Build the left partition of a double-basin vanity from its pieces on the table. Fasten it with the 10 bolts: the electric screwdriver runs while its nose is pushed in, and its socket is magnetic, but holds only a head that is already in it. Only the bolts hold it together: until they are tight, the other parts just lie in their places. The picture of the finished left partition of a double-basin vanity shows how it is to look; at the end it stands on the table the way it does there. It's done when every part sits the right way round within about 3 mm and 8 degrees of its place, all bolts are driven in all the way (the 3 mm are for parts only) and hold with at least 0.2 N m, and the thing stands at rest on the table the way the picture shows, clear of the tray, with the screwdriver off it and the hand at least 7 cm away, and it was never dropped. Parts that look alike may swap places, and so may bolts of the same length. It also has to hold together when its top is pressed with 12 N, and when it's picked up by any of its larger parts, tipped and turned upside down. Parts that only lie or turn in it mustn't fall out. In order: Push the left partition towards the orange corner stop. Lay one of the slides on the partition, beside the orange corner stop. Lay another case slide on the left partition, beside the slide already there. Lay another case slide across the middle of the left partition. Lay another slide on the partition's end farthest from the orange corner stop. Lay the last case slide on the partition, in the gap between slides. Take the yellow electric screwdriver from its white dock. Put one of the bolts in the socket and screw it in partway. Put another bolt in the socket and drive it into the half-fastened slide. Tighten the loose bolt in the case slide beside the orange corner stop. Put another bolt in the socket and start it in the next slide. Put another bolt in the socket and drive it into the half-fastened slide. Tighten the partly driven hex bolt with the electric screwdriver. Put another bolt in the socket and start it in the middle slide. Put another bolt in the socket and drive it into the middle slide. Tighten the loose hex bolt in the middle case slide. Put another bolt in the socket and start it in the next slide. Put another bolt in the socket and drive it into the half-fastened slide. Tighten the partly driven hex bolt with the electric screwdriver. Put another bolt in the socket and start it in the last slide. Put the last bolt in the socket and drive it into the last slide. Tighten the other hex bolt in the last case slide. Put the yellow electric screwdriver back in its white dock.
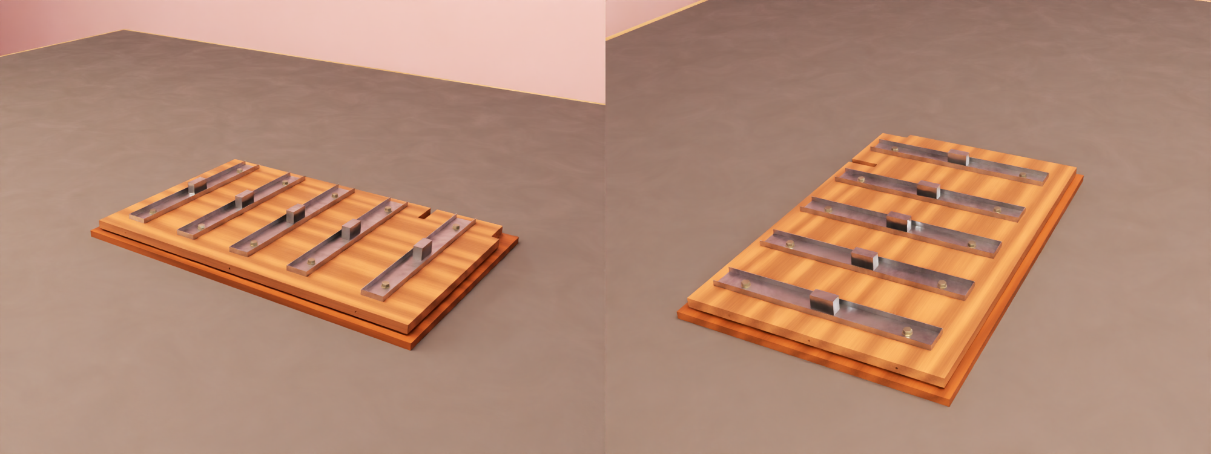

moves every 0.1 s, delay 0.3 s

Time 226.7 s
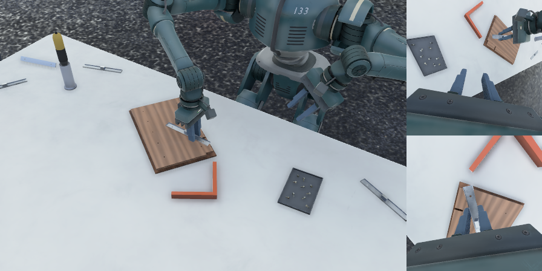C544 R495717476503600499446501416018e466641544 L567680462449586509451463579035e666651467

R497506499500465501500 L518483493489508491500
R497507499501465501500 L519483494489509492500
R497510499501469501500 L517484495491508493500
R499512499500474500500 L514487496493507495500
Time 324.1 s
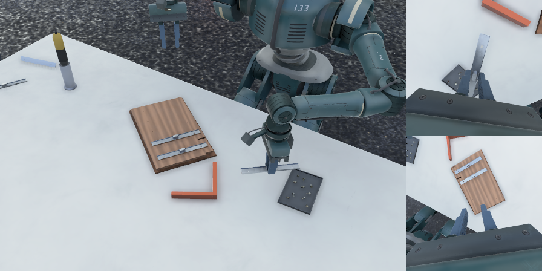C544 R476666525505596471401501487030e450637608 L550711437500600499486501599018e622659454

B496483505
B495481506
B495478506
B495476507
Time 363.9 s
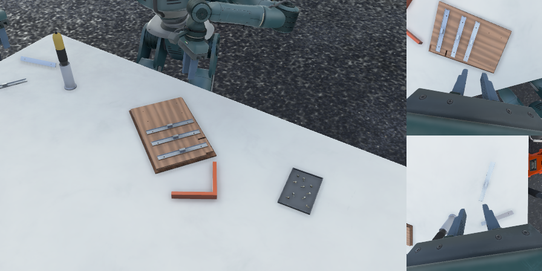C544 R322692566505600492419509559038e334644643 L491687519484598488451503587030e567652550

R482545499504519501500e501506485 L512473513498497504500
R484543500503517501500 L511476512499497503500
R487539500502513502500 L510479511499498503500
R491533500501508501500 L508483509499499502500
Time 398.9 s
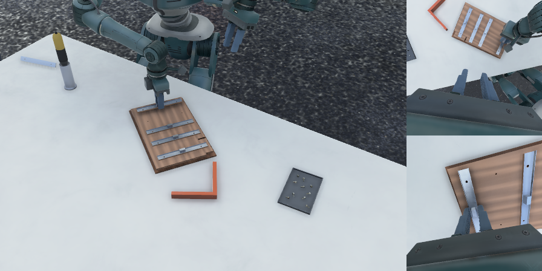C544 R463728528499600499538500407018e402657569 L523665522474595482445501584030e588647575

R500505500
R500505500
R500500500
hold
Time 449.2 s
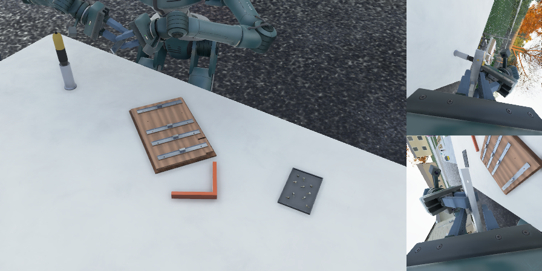C544 R440666538586544474458590514036e344656607 L436665532414544526458410512018e549666542

R478489507
R476487508
R482490506
R492495503
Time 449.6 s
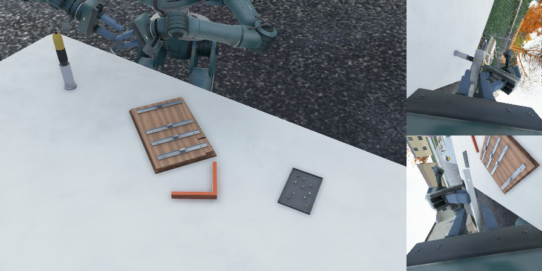C544 R434663539586544474458590514036e342656610 L436665532414544526458410512018e549666542

hold
hold
hold
hold
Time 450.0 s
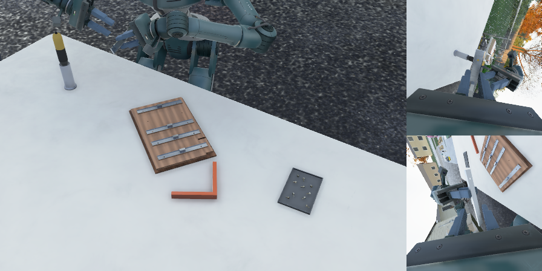C544 R428660542586544474458590513036e340655615 L436665532414544526458410512018e549666542

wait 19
R499500500
R496501502500500502500 L502504499499500498500
R492501504499501506500 L504508497498501494500
R487502507499500511500 L507516495495501489500
R481504511498500516500 L510523493491502484500
R475506514497499521500 L513531491488504480500
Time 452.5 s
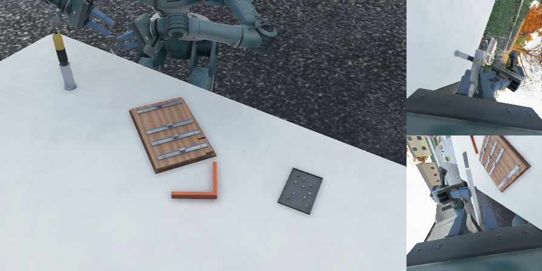C544 R427660542585545474457589513036e339654616 L436667531415546526456411513018e549666542

R470506517496497524500 L515534489486506478500
R468506517495495526500 L516536488484508477500
R467505517495494526500 L518536487483510477500
R467505517495493526500 L519536488484512478500
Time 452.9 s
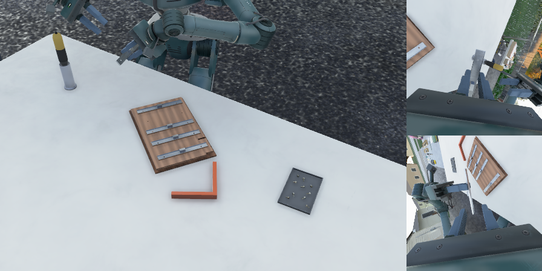C544 R419662547572564473436576510036e338649620 L441677528430568522437426526018e548661540

R467504518495491525500 L520536488485514480500
R467504519495489524500 L519536487487517481500
R466504519495487523500 L518535487488518482500
R466504518496486522500 L518536487489520483500
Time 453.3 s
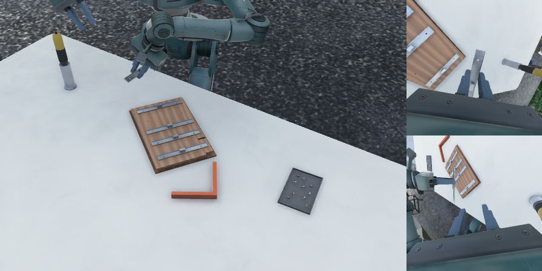C544 R405664554547584472412548497036e336644625 L448692523458590512425458550018e542657538

R467503517497486520500e497495518 L518536487490521484500
R471502516498487516500 L518536488492523486500
R475502514498488512500 L516534489494523489500
R483502510499491508500 L513533491496519493500
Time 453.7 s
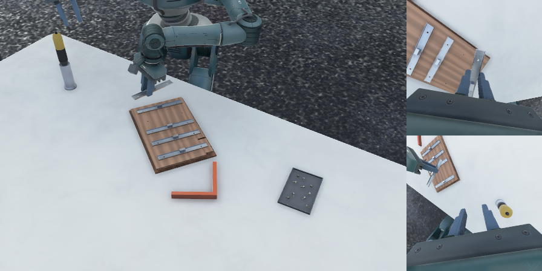C544 R390665562523593472404517477036e335642631 L456707517485599504435487575018e537656536

R491501506500494505500 L508530494498513497500
R497500502 L504524498500506499500
L501515500500502500500
R499500500 L500507501
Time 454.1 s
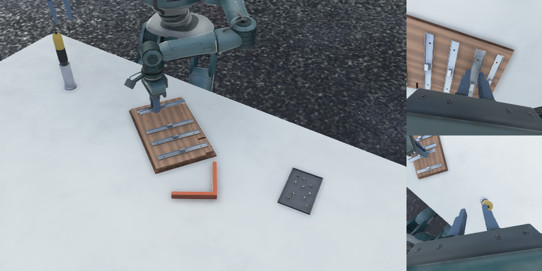C544 R381666567513595473407501462036e334641638 L462721513499600499459501591018e534659536

hold
hold
hold
hold
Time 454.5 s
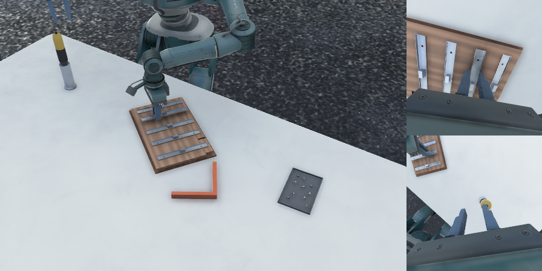C544 R381666567512596473408500461036e334641639 L463727513500600499462501592018e533662536

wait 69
L500501500501500500500
L500502500502501500500
L500503499503501501500
L500503499
L500504500502500501500
L500504500
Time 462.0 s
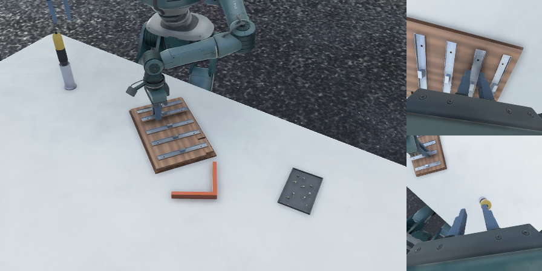C544 R381666567512596473408501461036e334641639 L463727513499600500462500593018e533662536

L500504500
L500504500
L500505500
L500500500
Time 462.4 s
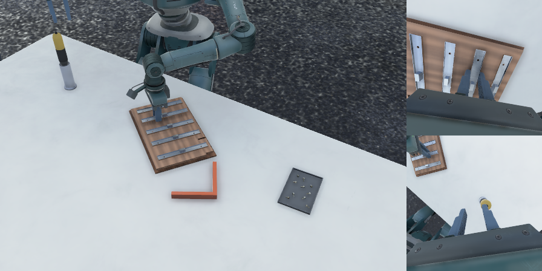C544 R381666567512596473408501461036e334641639 L463728513498600503463497593018e533663536

hold
hold
hold
hold
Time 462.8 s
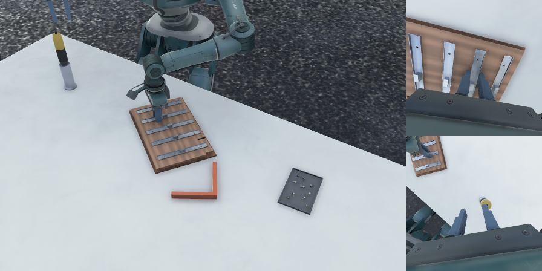C544 R381666567512596473408500461036e334641639 L463729513498600502463497593018e533664537

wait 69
L500500500500500500514
L500500500500500500512
hold
hold
